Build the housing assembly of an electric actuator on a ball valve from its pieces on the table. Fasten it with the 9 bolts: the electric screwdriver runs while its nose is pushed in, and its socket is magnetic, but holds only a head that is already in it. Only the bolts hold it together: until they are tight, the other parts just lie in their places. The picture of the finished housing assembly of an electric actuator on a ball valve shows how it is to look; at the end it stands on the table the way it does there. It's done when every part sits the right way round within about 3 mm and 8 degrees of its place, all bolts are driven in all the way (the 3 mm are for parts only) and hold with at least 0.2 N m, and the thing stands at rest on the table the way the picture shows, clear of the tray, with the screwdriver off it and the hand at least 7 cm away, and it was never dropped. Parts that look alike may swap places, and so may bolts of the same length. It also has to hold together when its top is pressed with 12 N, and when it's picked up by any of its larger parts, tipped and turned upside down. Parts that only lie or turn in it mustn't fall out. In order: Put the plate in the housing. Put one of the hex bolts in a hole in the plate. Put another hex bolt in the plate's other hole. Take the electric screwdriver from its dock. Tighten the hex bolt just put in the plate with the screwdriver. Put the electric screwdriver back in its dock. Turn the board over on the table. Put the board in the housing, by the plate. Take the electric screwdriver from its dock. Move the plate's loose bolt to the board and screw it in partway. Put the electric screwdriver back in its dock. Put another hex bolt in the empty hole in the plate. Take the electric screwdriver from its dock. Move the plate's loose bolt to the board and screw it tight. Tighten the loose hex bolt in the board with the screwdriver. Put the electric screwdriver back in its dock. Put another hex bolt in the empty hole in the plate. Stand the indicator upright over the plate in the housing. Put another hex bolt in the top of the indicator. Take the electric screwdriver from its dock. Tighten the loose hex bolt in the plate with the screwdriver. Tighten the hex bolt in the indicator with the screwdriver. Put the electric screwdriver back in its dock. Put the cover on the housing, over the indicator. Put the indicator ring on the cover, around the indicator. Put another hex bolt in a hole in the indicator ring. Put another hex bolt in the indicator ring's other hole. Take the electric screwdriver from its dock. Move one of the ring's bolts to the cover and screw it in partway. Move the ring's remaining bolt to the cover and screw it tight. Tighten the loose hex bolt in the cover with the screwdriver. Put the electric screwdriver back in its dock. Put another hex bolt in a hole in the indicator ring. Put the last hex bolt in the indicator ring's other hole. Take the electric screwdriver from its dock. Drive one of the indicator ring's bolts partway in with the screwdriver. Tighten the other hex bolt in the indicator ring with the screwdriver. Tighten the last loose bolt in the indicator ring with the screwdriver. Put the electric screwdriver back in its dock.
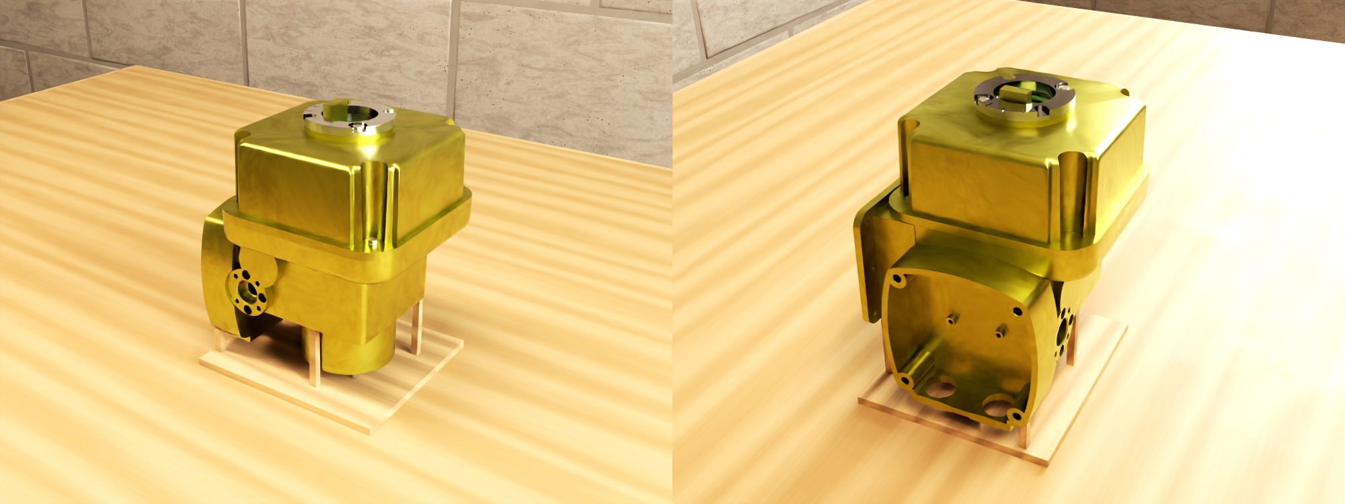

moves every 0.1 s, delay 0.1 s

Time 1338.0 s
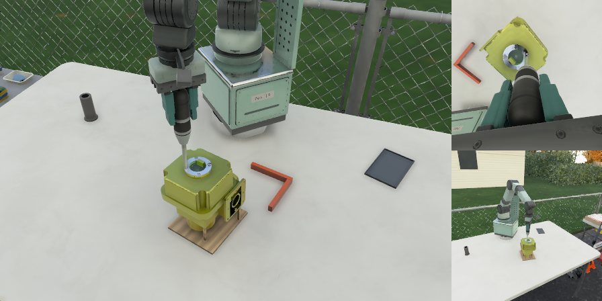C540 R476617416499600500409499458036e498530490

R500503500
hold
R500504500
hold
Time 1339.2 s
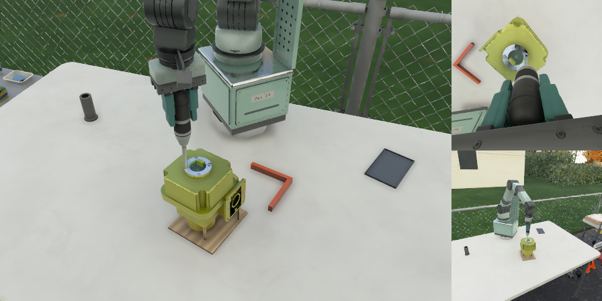C540 R476617416499600500409499458036e498530490

hold
hold
R500504500
hold
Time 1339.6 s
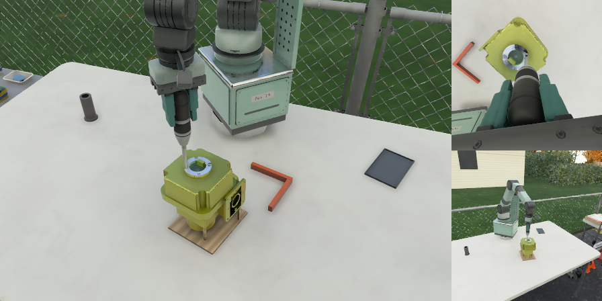C540 R476617417499600500409499458036e498530490

hold
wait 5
Re505501498
hold
hold
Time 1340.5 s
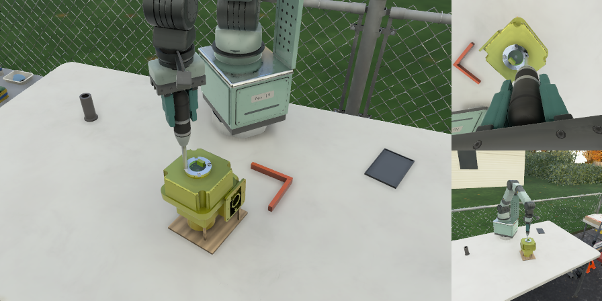C540 R476618416500600500409500458036e499530489

hold
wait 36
R500501500
R500496500
R500489500
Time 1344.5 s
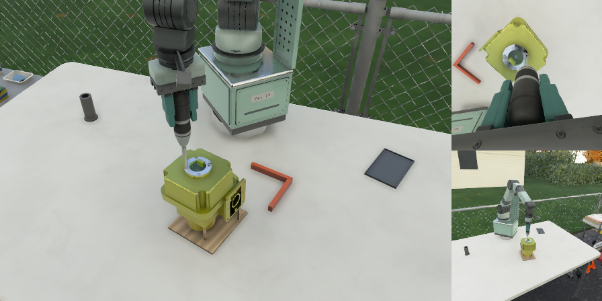C540 R476617416499600500409500458036e499530489

R499480501500501500500
R494472508500503500500
R486471519500506500500
R476479530500508500500
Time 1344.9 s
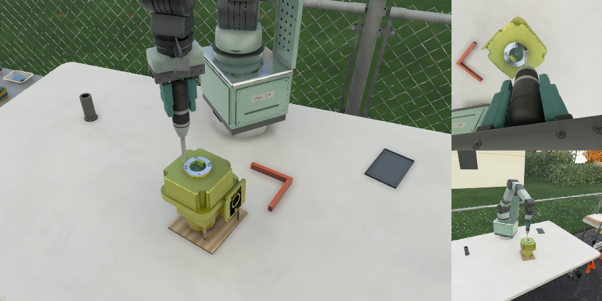C540 R475610418499600500408500460036e500528492

R469489537500509500500
R466497541500509500500
R465499542500509500500
R464500542500509500500
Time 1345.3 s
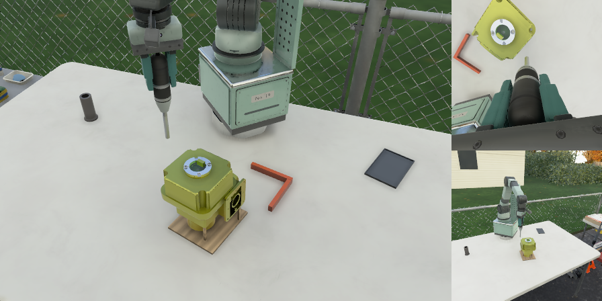C540 R463605432500600500404499472036e498523503

R466500541501509500500
R467499541501509500500
R466498541500509500500
R465498542500509500500
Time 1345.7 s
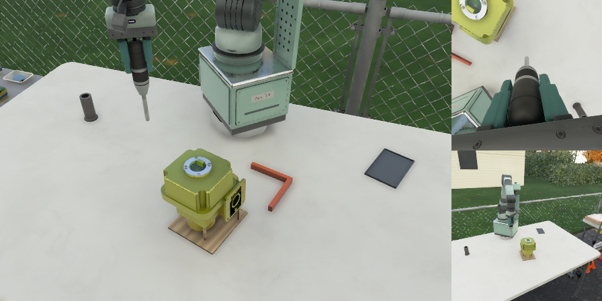C540 R449605450500600500401500485036e495520511

R466499541500508500500
R465500543500509500500
R465500542500509500500
R465499543501509500500
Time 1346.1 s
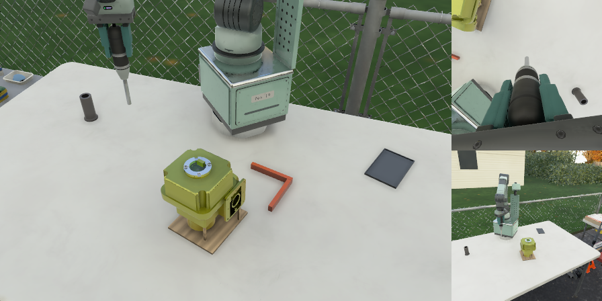C540 R435605467500600500400500497036e493519517

R467499542501508500500
R467499542500509501500
R468499540500509501500
R467499540500509500500
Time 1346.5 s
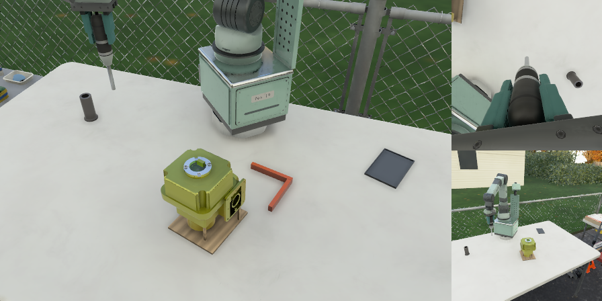C540 R421606485500600500401500510036e489519520

R465498542500509500500
R465498542500509500500
R465498543501509500500
R465499542501509500500
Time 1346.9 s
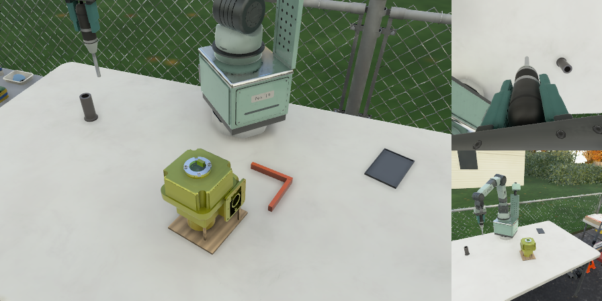C540 R407605502500600500403500523036e482521520

R467501541500508500500
R469506539500508501500
R471512535500509501500
R475520528500509500500
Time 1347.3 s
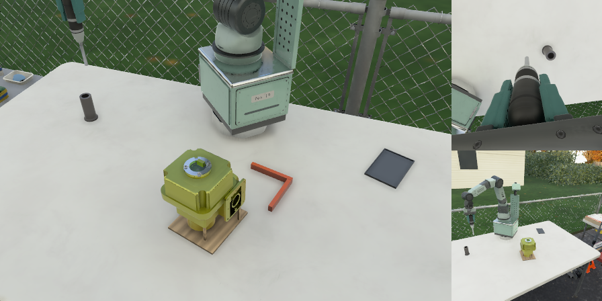C540 R393606520500600500406500535036e471525519

R479528525500509500500
R483536521500509500500
R486543517500509500500
R488548515501509500500
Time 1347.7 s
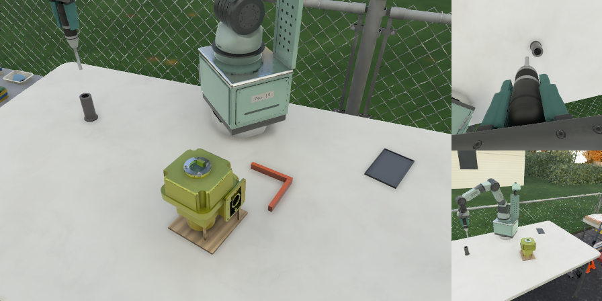C540 R384618531500600500412500547036e459531519

R489549514501508500500
R491548511500507500500
R495543506500504501500
R498541502
